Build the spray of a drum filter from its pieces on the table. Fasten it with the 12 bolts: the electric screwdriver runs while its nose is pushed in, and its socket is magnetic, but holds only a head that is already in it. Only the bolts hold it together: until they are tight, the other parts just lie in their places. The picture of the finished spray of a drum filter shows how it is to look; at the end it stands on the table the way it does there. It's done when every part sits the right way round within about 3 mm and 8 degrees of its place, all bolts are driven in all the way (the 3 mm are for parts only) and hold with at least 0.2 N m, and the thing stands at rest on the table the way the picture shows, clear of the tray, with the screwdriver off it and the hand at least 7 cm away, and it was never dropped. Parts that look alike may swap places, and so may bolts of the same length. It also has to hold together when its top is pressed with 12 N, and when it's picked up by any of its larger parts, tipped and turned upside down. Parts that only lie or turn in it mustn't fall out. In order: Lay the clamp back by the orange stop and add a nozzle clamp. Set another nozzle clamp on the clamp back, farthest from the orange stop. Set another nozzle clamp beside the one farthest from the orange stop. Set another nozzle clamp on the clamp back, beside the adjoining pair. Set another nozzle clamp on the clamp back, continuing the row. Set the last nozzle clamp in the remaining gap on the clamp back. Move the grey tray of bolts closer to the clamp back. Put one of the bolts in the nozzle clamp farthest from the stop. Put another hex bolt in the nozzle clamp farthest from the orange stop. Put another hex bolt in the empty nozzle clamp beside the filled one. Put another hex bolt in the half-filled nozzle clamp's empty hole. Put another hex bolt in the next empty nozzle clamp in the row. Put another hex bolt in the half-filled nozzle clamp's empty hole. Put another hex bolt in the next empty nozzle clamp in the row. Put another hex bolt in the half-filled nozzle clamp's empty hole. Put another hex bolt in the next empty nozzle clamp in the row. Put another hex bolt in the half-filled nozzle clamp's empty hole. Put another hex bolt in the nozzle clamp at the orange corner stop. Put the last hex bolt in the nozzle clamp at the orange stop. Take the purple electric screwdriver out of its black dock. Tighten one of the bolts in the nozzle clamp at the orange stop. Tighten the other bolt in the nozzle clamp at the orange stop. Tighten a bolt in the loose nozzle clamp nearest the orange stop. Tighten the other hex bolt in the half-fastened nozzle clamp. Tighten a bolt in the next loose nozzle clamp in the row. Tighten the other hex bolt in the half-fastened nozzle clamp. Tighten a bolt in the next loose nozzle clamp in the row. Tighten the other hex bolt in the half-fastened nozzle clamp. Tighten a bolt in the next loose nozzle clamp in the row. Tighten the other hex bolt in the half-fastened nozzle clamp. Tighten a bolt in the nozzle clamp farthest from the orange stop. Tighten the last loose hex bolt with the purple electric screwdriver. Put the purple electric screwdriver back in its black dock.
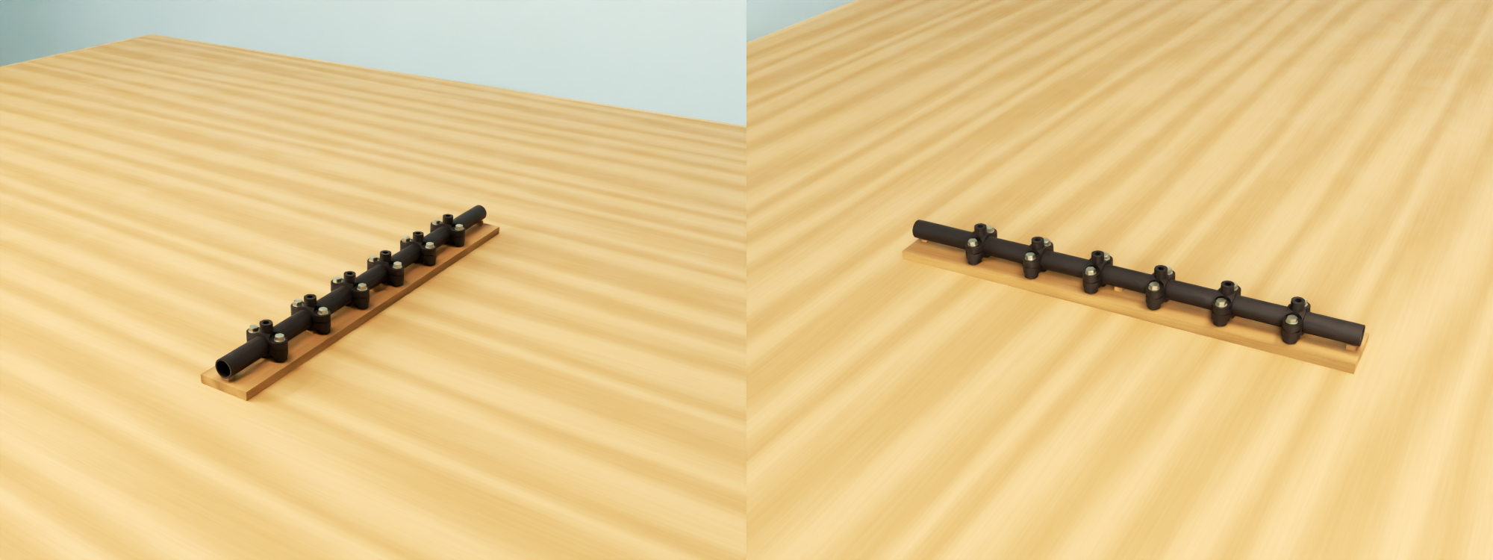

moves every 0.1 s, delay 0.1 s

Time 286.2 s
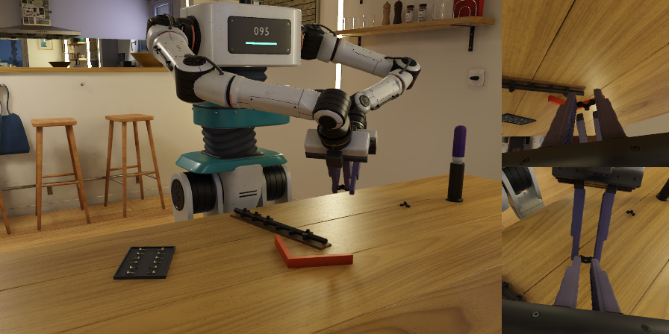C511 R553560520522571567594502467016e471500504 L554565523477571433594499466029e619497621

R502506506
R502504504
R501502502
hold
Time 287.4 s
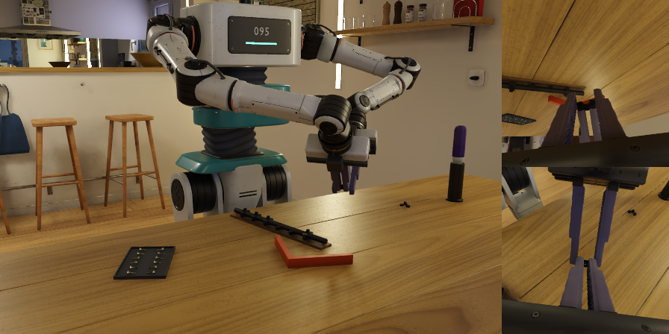C511 R554562522522571566594502467007e471501504 L554565523477571433594499466029e619497621

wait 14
L500500500500500500514
L500500500500500500512
hold
hold
hold
hold
hold
L501497502
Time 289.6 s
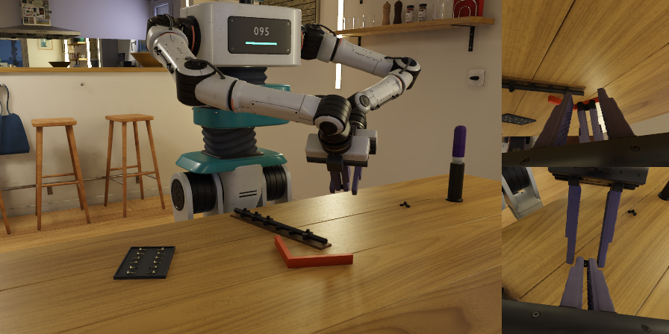C511 R554562522522571566594502467007e471501504 L554565523477571433594499466041e619497621

L502494505500499500500
R498498498 L503490509502496502500
R494497496499499500500 L505488512505493506500
R489498494496497498500 L507488512507490508500
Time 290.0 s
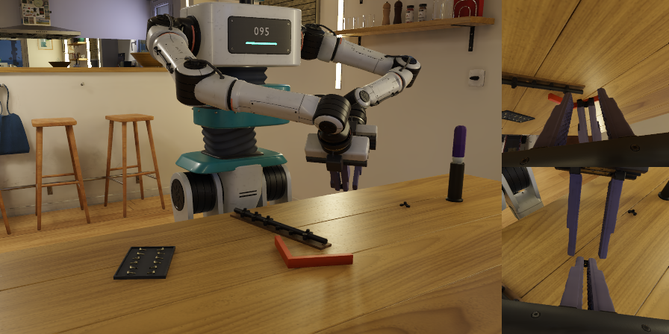C511 R552562521522572566594502467007e470501504 L556561526478572435596504472041e620495625

R483500494492494497500 L508490512508488509475
R480501495490491496500 L509493512509487509500
R481503497488489495500 L511496513509486509500
R482505498487488495500 L512497512509486509500
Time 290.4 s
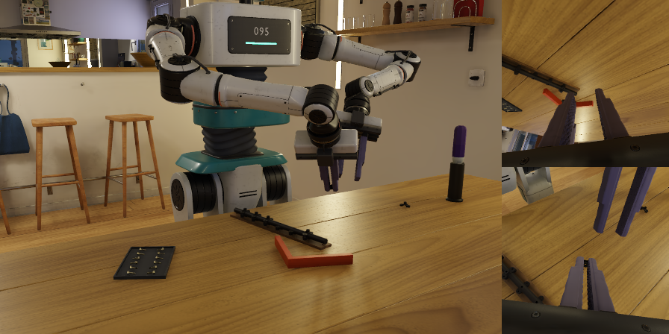C511 R544562519519580557597491480007e461499500 L560558532480577440598520493016e622491629

R481505498487487496500 L513499512509486509500
R481505498488487496500 L513500511508486509500e502492508
R481506498488487497500e485491495 L513501511508486508500
R482506498488487497500 L513502510508485507500
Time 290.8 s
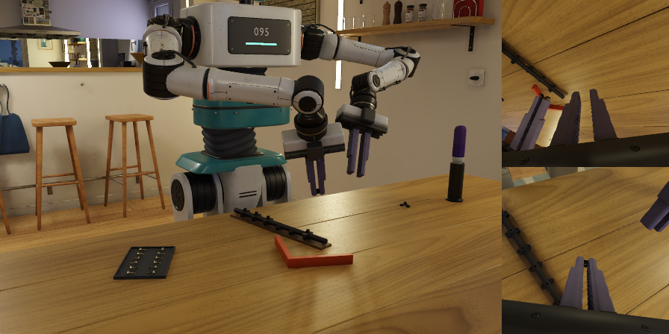C511 R535565518514590541598482505007e453496497 L567557537482583447592533521016e622488633

R482506499488486498500 L514503511508485507500
R482506499488486498500 L514504511508485507500
R482506499488486499500 L514504510508485507500
R482507499488486500500 L513504510508485507500
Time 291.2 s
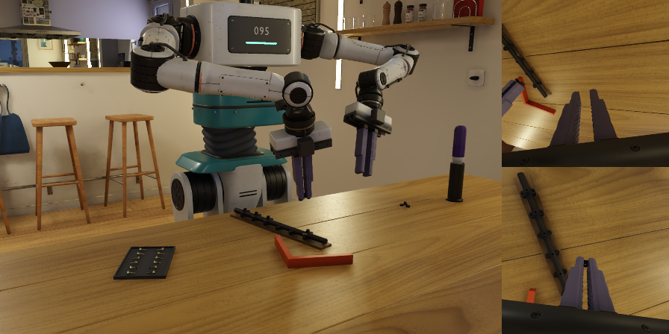C511 R527569518509596526594483529007e448493496 L573559541485587454580538546016e623487636

R483508499489486500500 L513504510507485507500
R483509499489485500500 L514504510507484506500
R484510498489485501500 L514504510508484505500
R486512498489485502500 L514504510508484505500
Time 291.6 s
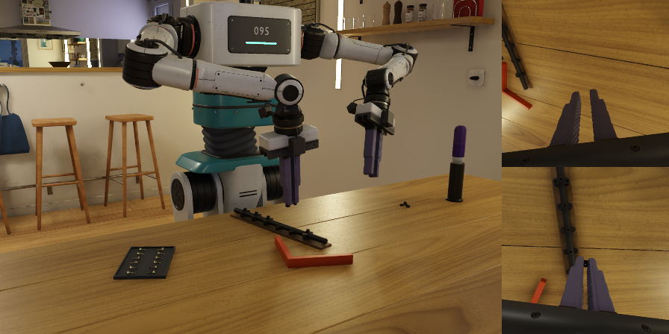C511 R520572517505599513586489549007e445491496 L579561545487590460565539565016e623486639

R488515499489486503500 L514504510507484505500
R491516500491488502500 L514504510507484505500
R495516501494491502500 L514504510507484505500
R498513501497495501500 L513504510507483504500
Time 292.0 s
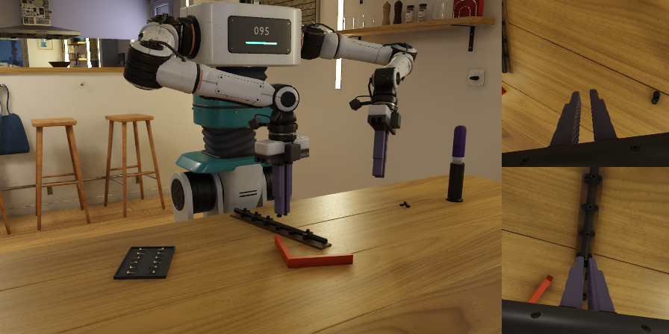C511 R516580516500600499575501566007e448493496 L586563550489594468540534585016e622485641

R499509500 L513504509507483503500
R499505499 L514504510507483503500
L514504510506483503500
R500500500 L514504510506483503500
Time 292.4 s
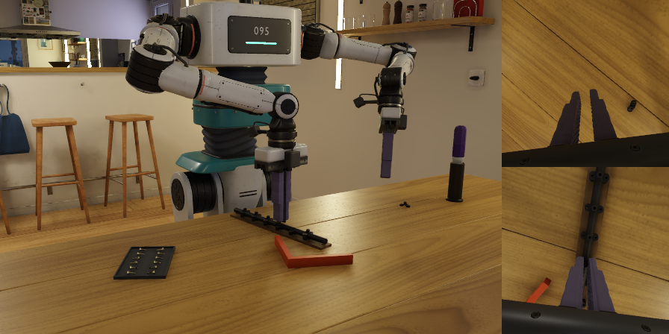C511 R516582516500600499575501566007e448494496 L592565554492596474517527595016e622485642

L514504510507483503500
L513504510506483502500
L513505510506483502500
L514506510506483502500
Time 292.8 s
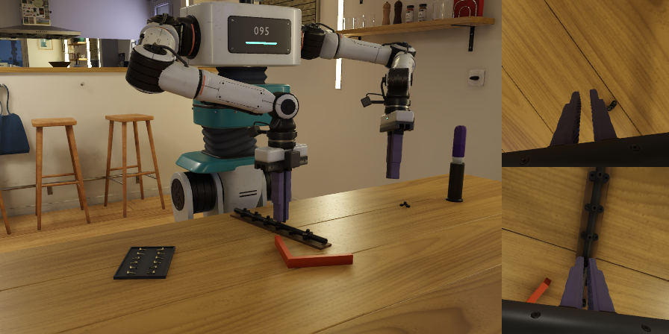C511 R516582516500600499575501566007e448494496 L598567559494598481490518598016e622485643

L514506510506483501500
L512506509506482501500
L512507509506482500500
L512509508505483500500e501499496
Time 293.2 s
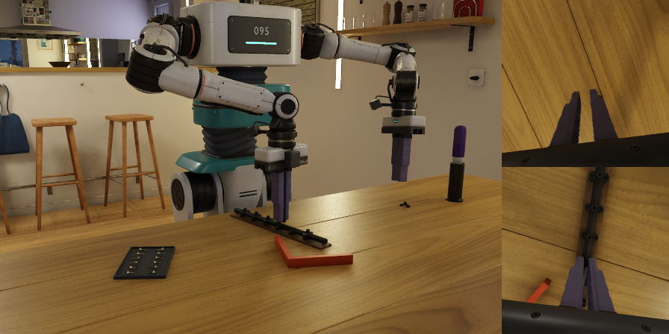C511 R516582516500600499575501566007e448494496 L605570564497599490461508592016e622486642

L512510508505483500500
L511511507505482500500
L509514506505482499500
L506516505505484499500
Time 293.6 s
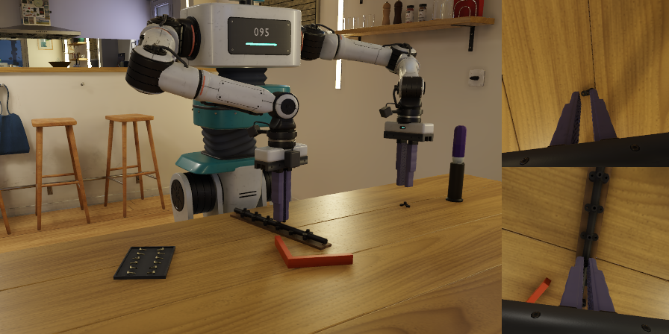C511 R516582516500600499575501566007e448494496 L610576567499600497437502578016e622486640

L503516503504486499500
L501515502503491499500
L500513501501496499500
L501508500
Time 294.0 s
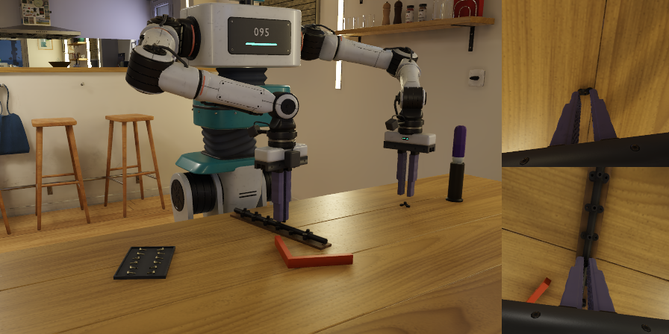C511 R516582516500600499575501566007e448494496 L610582568501600501428500570016e622489637

L500503500500500500500
hold
hold
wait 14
R500501500 L500502500
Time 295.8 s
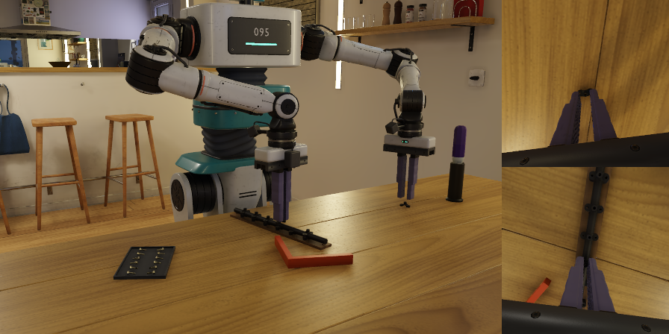C511 R516582516500600499575501566007e448494496 L610582568501600501429500570016e622490637

R500502500 L500505500
R500504500 L500508500
R500505500 L500509500
R500504500 L500507500
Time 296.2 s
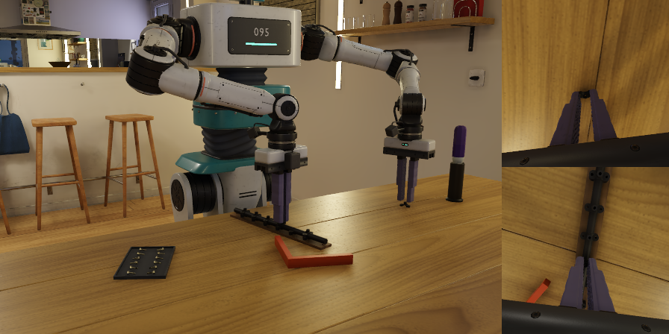C511 R516583516500600499575501566007e448495496 L610585568500600501429500570016e622491636

R500502500 L500504500
hold
R500502500
L500500500500500500484
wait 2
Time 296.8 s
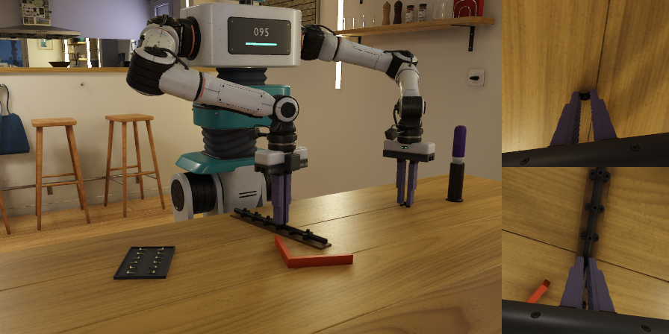C511 R516583516500600499575501566007e448495497 L610586568501600501429500570016e622491636

hold
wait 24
R500502500500500500515
R500502500500500500508
hold
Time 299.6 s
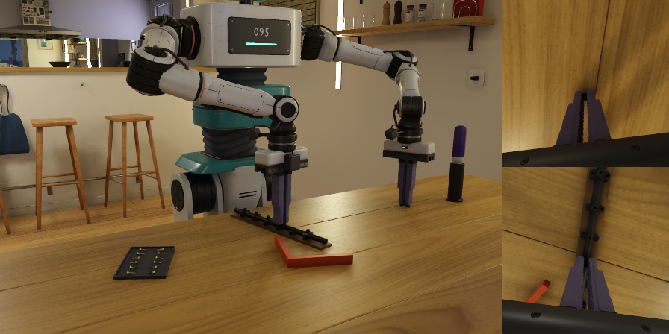C511 R516584516500600499575501566015e448495496 L610586568501600501429500570007e622491636

R500501500
hold
hold
hold
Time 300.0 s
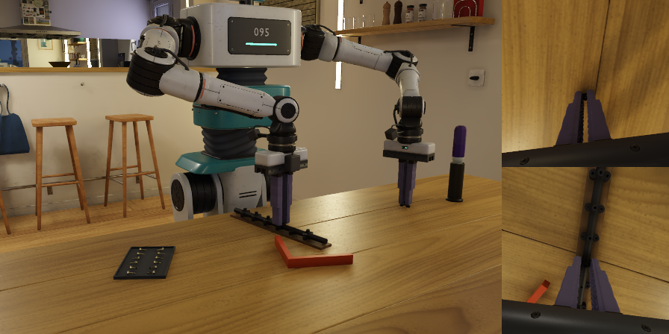C511 R516584516500600499575501566015e448495497 L610586568501600501429500570007e622491636

R499496499
R499491499500501500540
R493484496500503500540 L500496500
R483478490500505500540 L500491500500499500500
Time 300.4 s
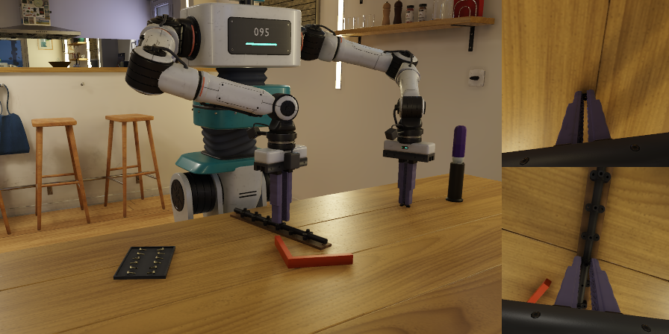C511 R514580515500600499576501565015e446493496 L610586568500600501429500570007e622491636

R472480482500508500540 L496482497500496500500
R462488475500511500540e457485500 L489473493500491500500
R456494471500512500540 L480473486500486500500
R455498470500512500540 L470480478500483500500
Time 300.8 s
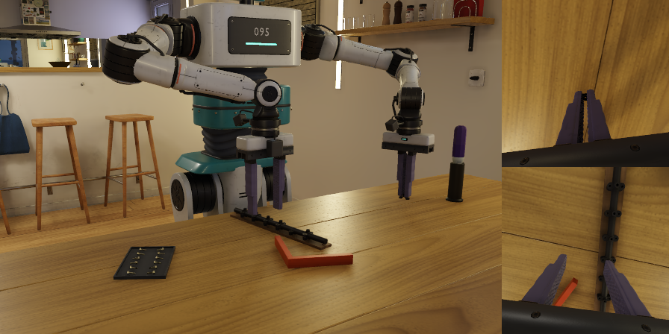C511 R501574507501600498584500554079e428487496 L607577566501600500422500562007e622488634

R456499471501511500522 L464488473500482500500
R456499470500512501500 L461494472500482501500
R455499470500512501500 L460498472500482501500
R455499471500512500500 L460500472500481500500
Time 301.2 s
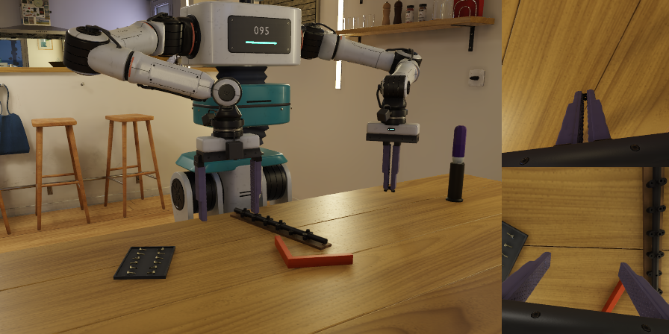C511 R479573492500600499593500536112e409483502 L588572553500600501407500536007e620493619

R455499471500512500500 L461499471500481500500
R455499470500511501500 L461498471499482500500
R457501470500511501500 L461499471499482500500
R459504472500512500500 L460499472500481500500
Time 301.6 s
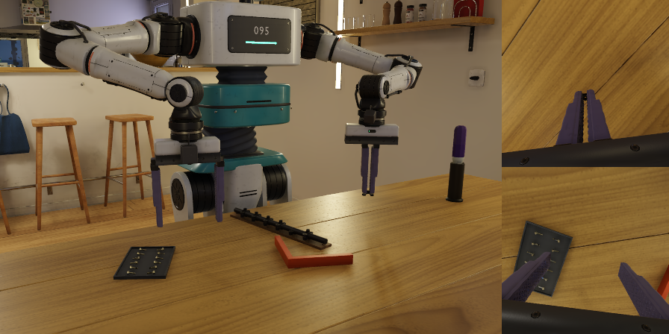C511 R459573480500600499598500519112e396480509 L570572541500600500400500508007e612499601

R465510476499511500500 L460499472500481500500
R473516481499509501500 L461499471499482500500
R483519488500506501500 L461500471499482500500e471504465
R492519495500503500500e503502497 L461500472499481500500
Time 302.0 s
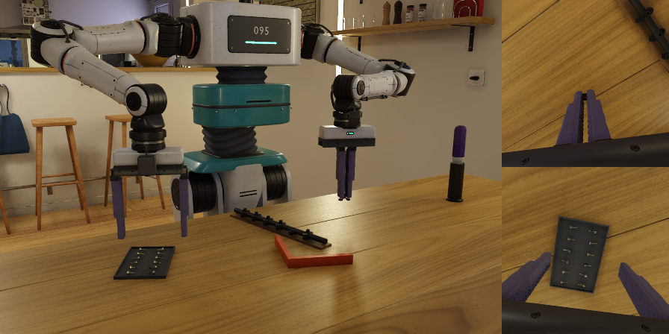C511 R447578472500600499600500506112e393481512 L554572530500600501402500482007e599502584

R498515499 L460499471499481500500
R500507499 L461498471499482500500
R500504500 L462501472499482500500
L464507474499483500500
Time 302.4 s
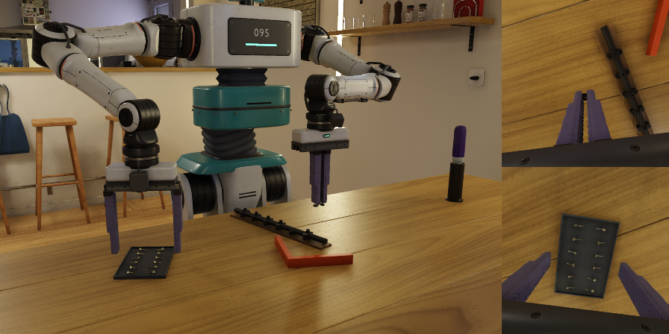C511 R446583471500600499600500504112e394482511 L534572516500600501412500452007e583504571

L471512479499486500500
L480516486499489500500
L490518492499492501500
L497516496
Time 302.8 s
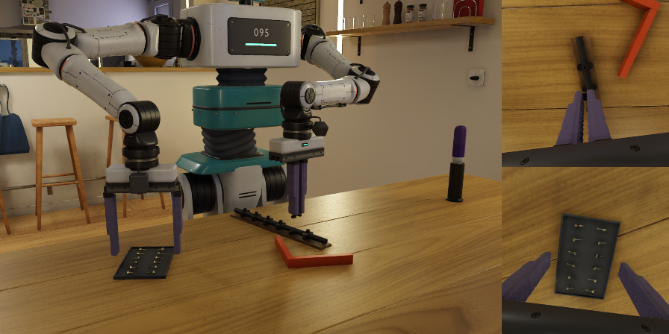C511 R446584471500600499600500504112e394482511 L524578509500600500422500437007e570506567

L500510499
L500504500
hold
hold
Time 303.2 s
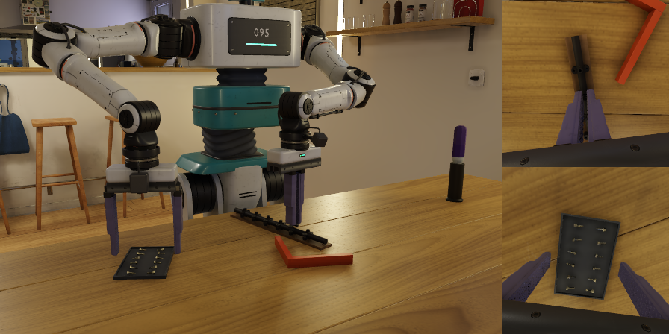C511 R446584471500600499600500504112e394482511 L524581509499600500423499437007e570507567

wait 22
R499501500
R499505500500501500500 L500502500
R499509500 L500503500501499499500
R500511500 L500504500
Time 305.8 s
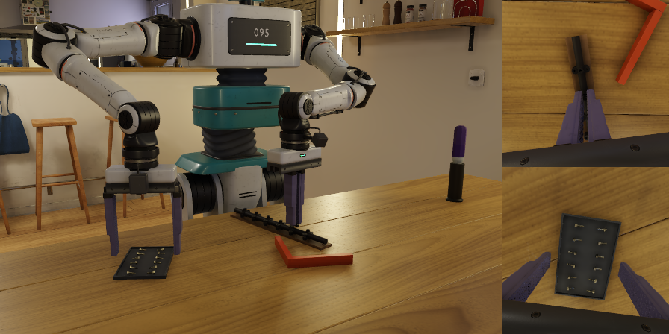C511 R446585471500600499600500504112e395482511 L524581509500600500423500436007e569507567

R500510500 L500504500
R500507500 L500503500
L500502500
R500501500
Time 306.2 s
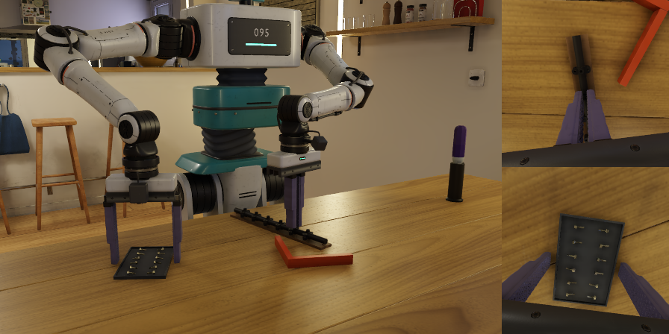C511 R446589471500600499600500504112e396483510 L525583509500600501423501436007e569508567

R500500500500500501460
R500500500500500501460
R501500500500500500460
hold
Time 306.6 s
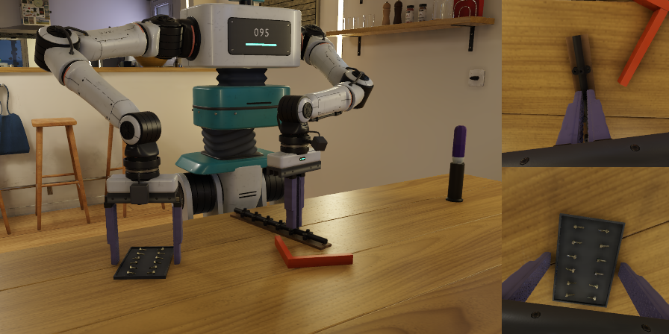C511 R446589471499600499600501504112e396483510 L525583509501600501423501436007e569508567

R500500500
R500500500500500500460
R500500500500500500490
R500500500500500500490
R500500500500500500490
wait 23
L500501500500500500514
L500501500500500500508
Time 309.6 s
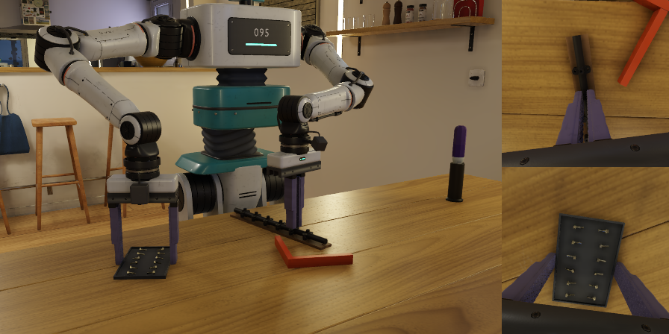C511 R446589471499600499600501504096e396483510 L525583509501600501423501436007e569508567

hold
hold
R500498500 L500497500
R500492500 L500492500
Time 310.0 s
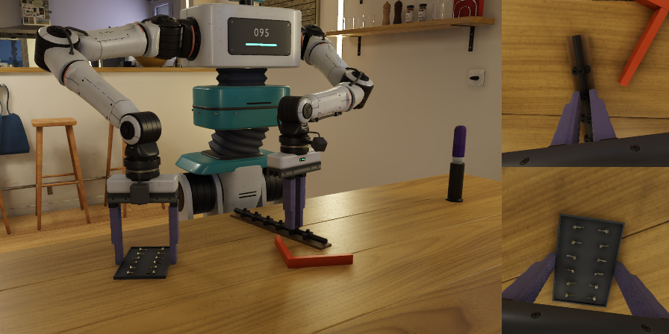C511 R446589471499600499600501504096e396483510 L524583509500600501423501436015e569508567

R502482501 L504484503500501500500
R508469502 L511474509500503501500
R518464508 L520469516500505501500
R531473515 L528470523500507500500
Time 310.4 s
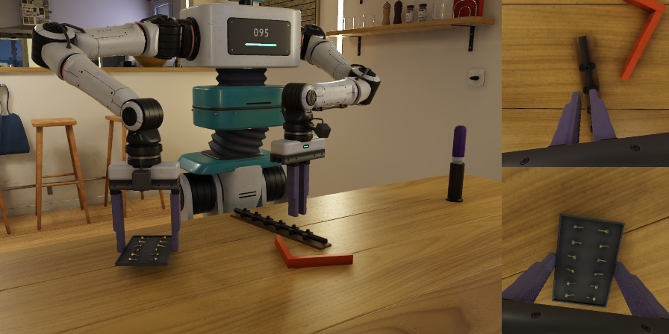C511 R451577474499600499600501503096e394481511 L531571514500600500420500441015e577504569

R542485520 L534474529500508500500
R547493522 L537477532501508500500
R549496523e529504482 L538478533501508500500
R548498524500501499500 L538479533501508500500
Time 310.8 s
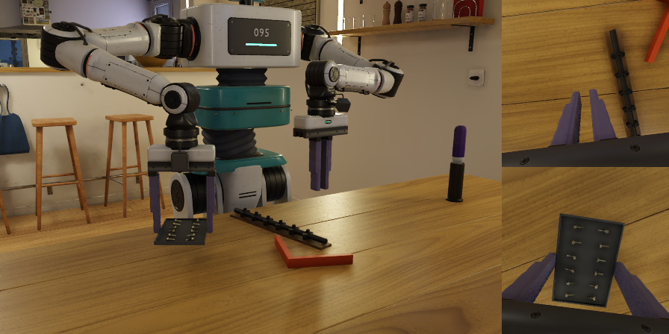C511 R469576483499600499600501503096e404482504 L545561526500600499414500450015e596500579

R544501522 L539479533501507500500
R538508520 L538479533501507500500
R527516514 L538479533501508500500
R515521507 L538479532502508500500
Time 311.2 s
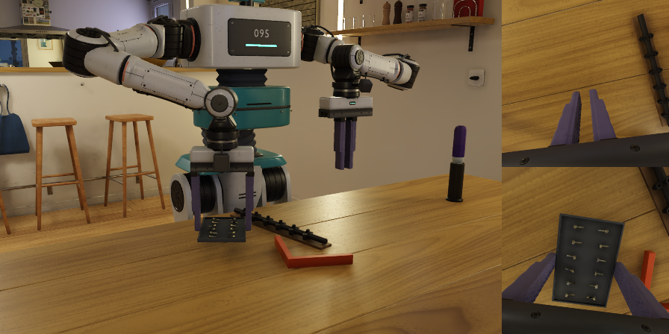C511 R487582491499600499600501502096e417487499 L565551542500600499408500461015e611495595

R506520502 L539479532502508500500
R501514500 L539479533501508500500
R500508500 L538479533500508500500
R500503500 L538479532501508500500
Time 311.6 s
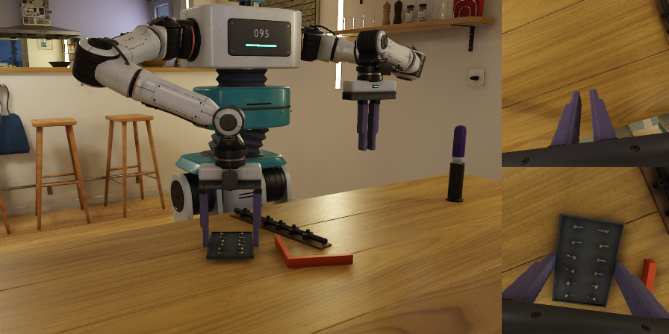C511 R488589491499600499600501502096e420491499 L582541556500600499404500473015e620489615

R500501500 L538480532501508500500
L538480532501507499500
L537479533501507499500
L537479532501508500500
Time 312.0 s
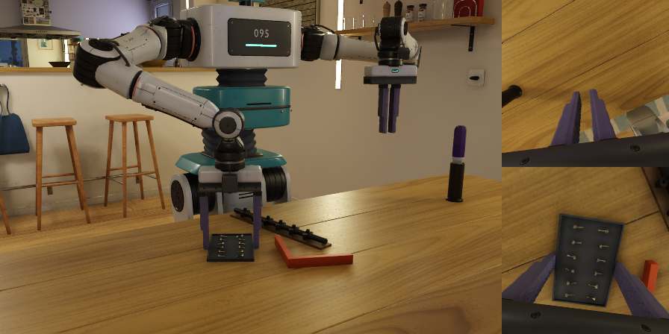C511 R488589491500600499600500503096e420491499 L599532570500600500401500485015e623482635

L537480532500508500500
L537481531500507500500
L534482529501507500500
L529484524501506500500
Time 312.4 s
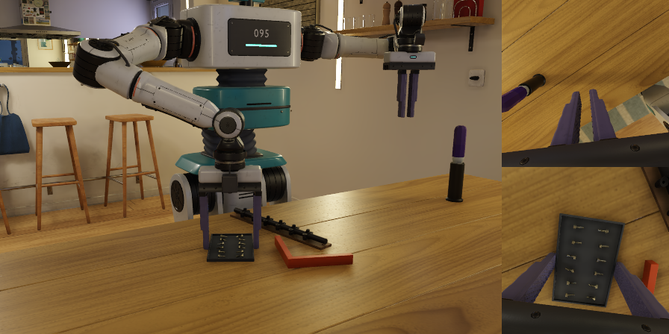C511 R488589491500600499600500503096e420491499 L613524582500600500400500495015e621477653

L523487519501504499500
L516491513500503499500
L510495508500502500500
hold
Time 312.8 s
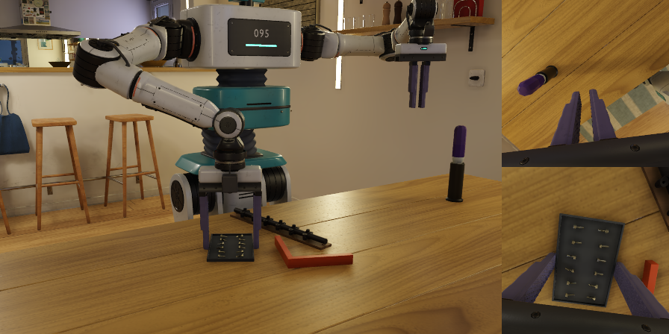C511 R488589491500600499600500503096e420491499 L621520588500600500400500500015e619475659

hold
L500500500
hold
hold
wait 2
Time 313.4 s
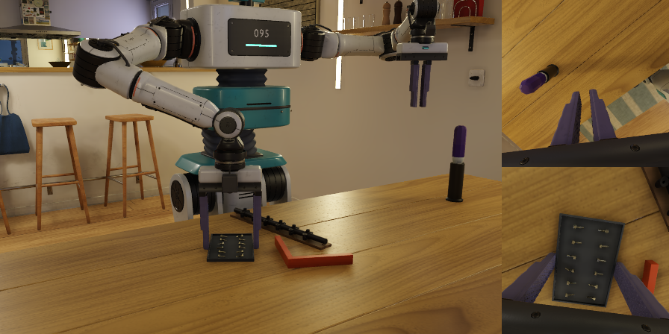C511 R488589491500600499600500503096e420491499 L621520588500600500400500500015e619475659

hold
hold
hold
hold
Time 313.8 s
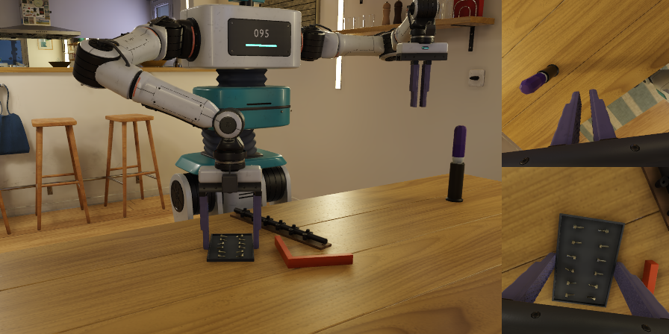C511 R488589491500600499600500502096e420491499 L621520588500600500400500500015e619475659

hold
hold
hold
hold
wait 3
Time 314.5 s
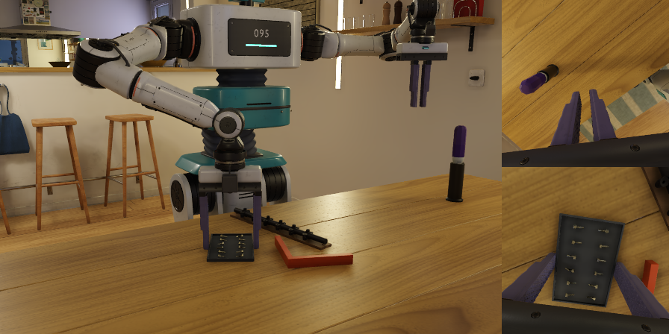C511 R488589491500600499600500502096e420491499 L621520588500600500400500500015e619475659

hold
hold
hold
hold
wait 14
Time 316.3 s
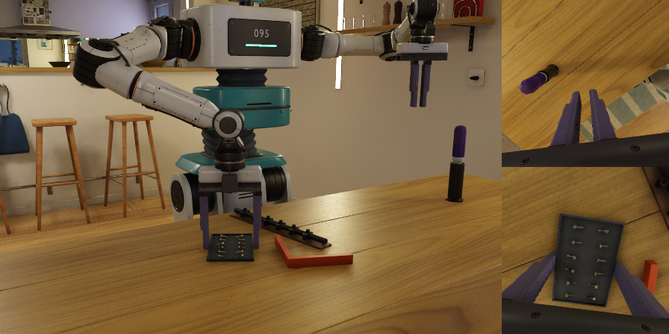C511 R488589491500600499600500502096e420491499 L621520588500600500400500500015e619475659

hold
hold
hold
hold
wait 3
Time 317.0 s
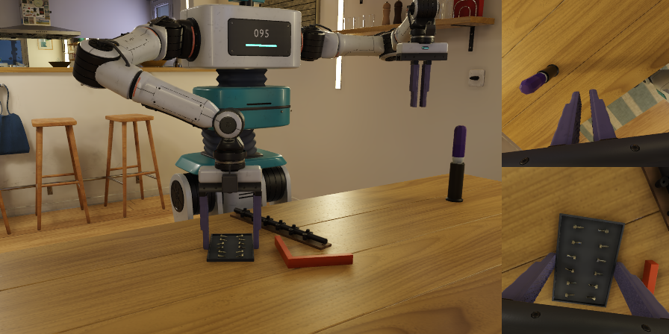C511 R488589491500600499600500502096e420491499 L621520588500600500400500500015e619475659

hold
hold
hold
hold
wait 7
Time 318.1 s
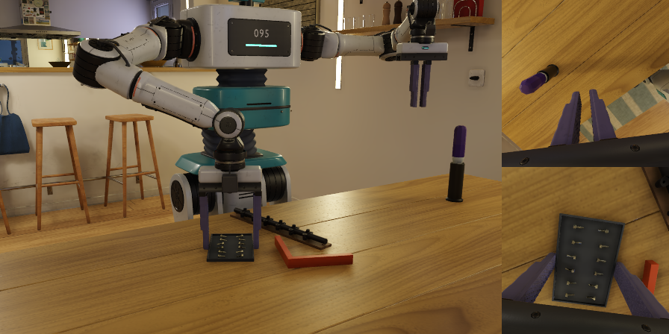C511 R488589491500600499600500502096e420491499 L621520588500600500400500500015e619475659

hold
hold
hold
hold
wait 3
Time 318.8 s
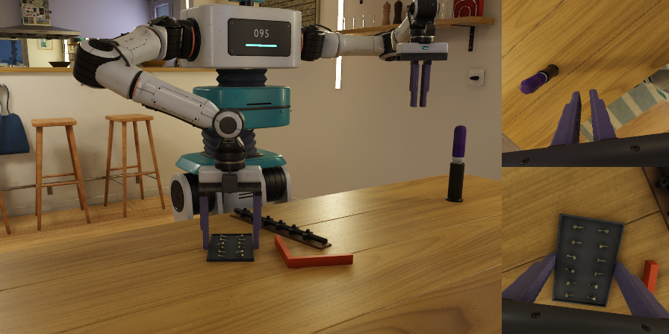C511 R487589491500600499600500502096e420491499 L621520588500600500400500500015e619475659

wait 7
R500502500500500500514
R500502500500500500512
hold
hold
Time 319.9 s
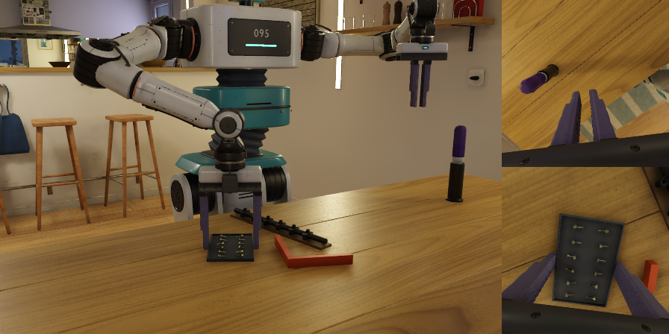C511 R488589491500600499600500502097e420491499 L621520588500600500400500500015e619475659

hold
R500500501500500500500
R500499501
R500494500500501500500
